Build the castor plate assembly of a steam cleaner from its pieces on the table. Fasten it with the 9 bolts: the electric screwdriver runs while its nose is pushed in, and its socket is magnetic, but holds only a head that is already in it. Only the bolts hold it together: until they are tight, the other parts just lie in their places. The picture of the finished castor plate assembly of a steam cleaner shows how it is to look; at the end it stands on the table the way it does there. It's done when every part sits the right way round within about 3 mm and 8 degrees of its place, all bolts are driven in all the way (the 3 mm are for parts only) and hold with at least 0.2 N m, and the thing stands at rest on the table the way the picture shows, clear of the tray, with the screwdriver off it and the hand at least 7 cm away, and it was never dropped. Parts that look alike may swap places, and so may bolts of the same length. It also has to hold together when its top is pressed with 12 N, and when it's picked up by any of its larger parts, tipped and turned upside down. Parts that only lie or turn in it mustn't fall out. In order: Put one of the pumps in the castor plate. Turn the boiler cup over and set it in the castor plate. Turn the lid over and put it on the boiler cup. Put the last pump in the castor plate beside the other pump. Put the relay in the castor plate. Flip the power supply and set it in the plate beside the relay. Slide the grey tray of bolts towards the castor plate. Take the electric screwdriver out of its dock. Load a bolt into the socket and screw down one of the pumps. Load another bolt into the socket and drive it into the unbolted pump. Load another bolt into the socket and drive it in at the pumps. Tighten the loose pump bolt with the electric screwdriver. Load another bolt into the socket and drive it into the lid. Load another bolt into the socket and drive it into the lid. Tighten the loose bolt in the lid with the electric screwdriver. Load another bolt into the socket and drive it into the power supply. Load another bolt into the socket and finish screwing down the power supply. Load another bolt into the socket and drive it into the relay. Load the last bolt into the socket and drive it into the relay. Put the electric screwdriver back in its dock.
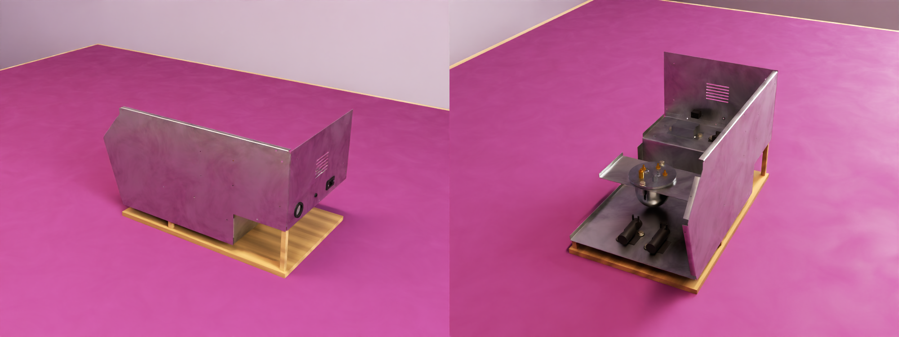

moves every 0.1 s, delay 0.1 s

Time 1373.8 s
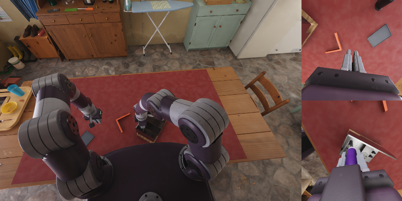C558 R490714336499600500486500599031e514598307 L416704337500600500401500487009e428583311

R500496500
R500496500501498500500
hold
hold
hold
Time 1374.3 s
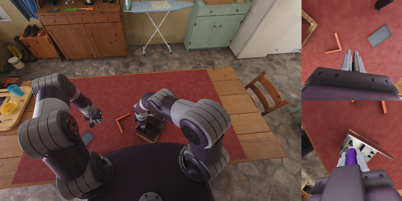C558 R490713336499600500484499599031e514597307 L416704336500600500401500487009e428583311

R501498499500499500500
hold
R501498498500500500500
hold
R501499499
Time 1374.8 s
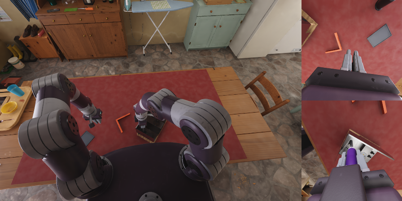C558 R490713335500600500483500599031e514597307 L416704336500600500401500487009e428583311

hold
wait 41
R501497499
R501495499
R501492499
R501486499
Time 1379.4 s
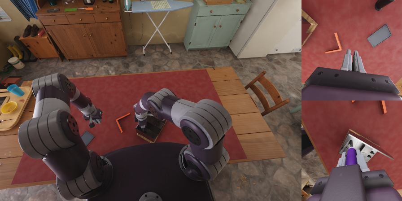C558 R490712336499600500483500599031e514596307 L416704336500600500401500487009e428583311

R501479499
R501471499
R501463499
R501455499
R501453498
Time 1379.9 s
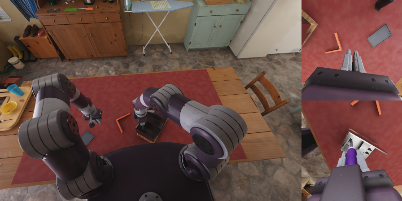C558 R490696335499600501483499599031e518584302 L416704336500600500401500487009e428583311

R502457498
R502465498
R502475499
R502485499
R501492500
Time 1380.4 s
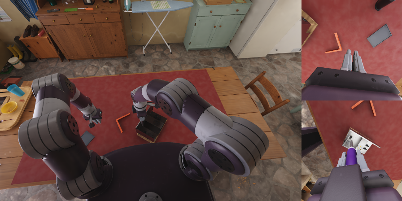C558 R490680335499600500483500599031e521573298 L416704337500600500401500487009e428583311

hold
hold
hold
hold
hold
hold
hold
hold
hold
hold
hold
hold
hold
hold
hold
hold
hold
hold
hold
hold
hold
hold
R501499499
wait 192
R501498499
R500492499
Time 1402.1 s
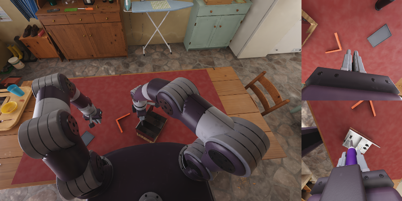C558 R490680335499600500483500599031e521573298 L416704337500600500401500487009e428583311

R500486499
R500488499
hold
R501498499
hold
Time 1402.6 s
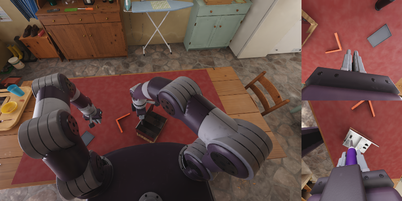C558 R490676335499600500483500599031e522571297 L416704337500600500401500487009e428583311

hold
B499501501
B496506509
B490514522
B483524537
B476533550
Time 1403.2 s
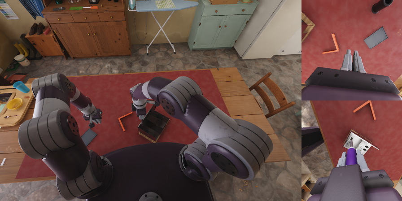C558 R489676334499600500483500599031e520571294 L415704335499600499401499487009e425582309

B470541561
B466546569
R499498498 B463548574
B462548576
B463547574
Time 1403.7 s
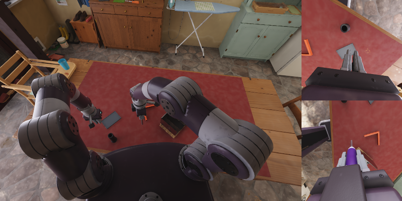C558 R490676335500600500483500599031e523571296 L417704336500600500401500487009e429582311

B466545569
B471539560
B477532549
B483523536
B491513520
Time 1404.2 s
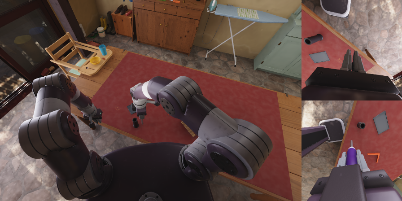C558 R491676336500600500483500599031e525571298 L418704337501600500401500487009e430583313

hold
hold
hold
hold
L498499497
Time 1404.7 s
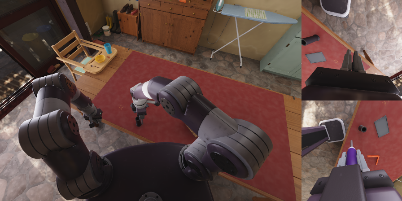C558 R489676335499600500483500599031e521571296 L416704336500600499401500487009e427583310

hold
hold
hold
hold
hold
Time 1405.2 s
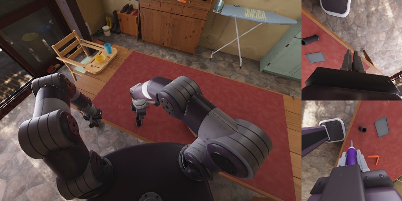C558 R489676335499600500483500599031e522571297 L416704337500600500401500487009e428583311

hold
hold
R499501502
R497505507
R493512514
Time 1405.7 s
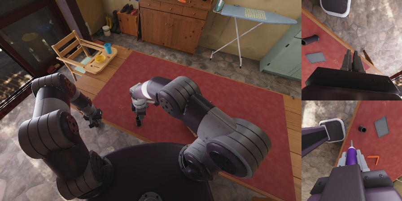C558 R489677337500600500483500599031e521572299 L416704337500600500401500487009e428582311

R489517521
R486521528
R485522531
R486522529
R487521525
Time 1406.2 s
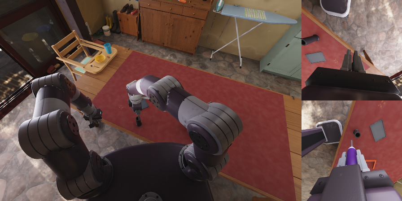C558 R482689351500600499483501599031e514585310 L417704336500600500401500487009e428582311

R491514518
R494507512
R497501506
hold
hold
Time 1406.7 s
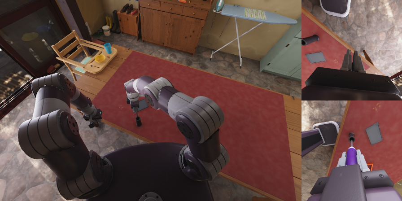C558 R478693357499600500483500599031e511591314 L417704336500600500401500487009e428582311

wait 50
R502500499
R503503498
R503509498
R503518497
R502527498
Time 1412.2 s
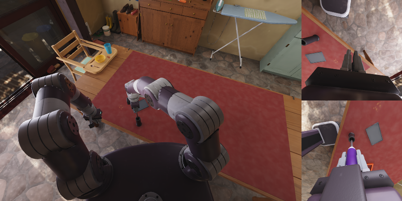C558 R479696357499600500483500599031e510594315 L417704336500600500401500487009e428582311

R501533499
R501535500
R501536500
R502534499
R501531498
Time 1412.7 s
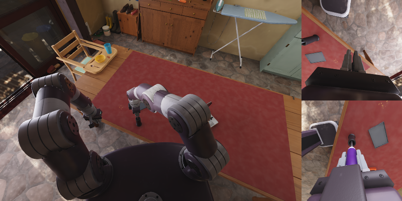C558 R479715356500600500483500599031e508609319 L417704336500600500401500487009e428582311

R501526498
R501519498
R501513498
R501509499
R501506499
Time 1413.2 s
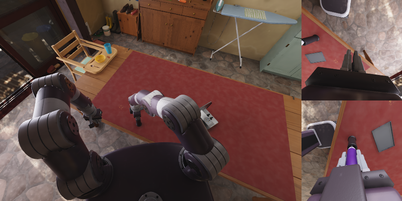C558 R479726356499600500483500599031e507617319 L417704336500600500401500487009e428582311

R502504498
hold
R502500497
hold
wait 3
R502500497499500500521
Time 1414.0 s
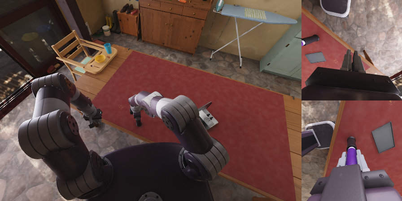C558 R479728356499600501483499599031e507618319 L417704336500600500401500487009e428582311

hold
hold
R501499499
R501498499
R501495499e502500498
R501490499
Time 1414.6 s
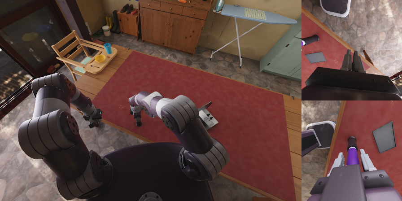C558 R479728356499600500483500599052e507618319 L417704336500600500401500487009e428582311

R501481499
R502472499
R502464499
R502460498
R502458499
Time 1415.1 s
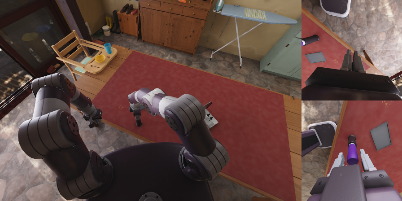C558 R479715356499600501483499599052e509606317 L417704336500600500401500487009e428582311

R502462499
R502472499
R501482499
hold
R501497499
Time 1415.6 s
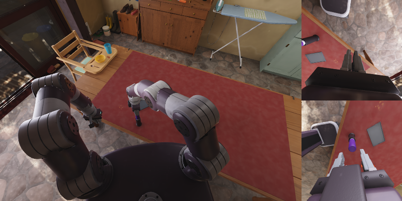C558 R479701356499600500483499599052e510596316 L417704336500600500401500487009e428582311

hold
hold
hold
hold
hold
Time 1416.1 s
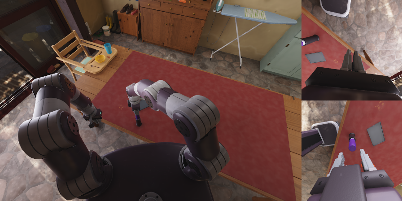C558 R479700356499600500483500599052e510596316 L417704336500600500401500487009e428582311

hold
hold
hold
hold
hold
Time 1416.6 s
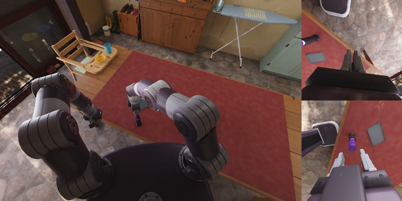C558 R479700356499600500483500599052e510596316 L417704336500600500401500487009e428582311

done
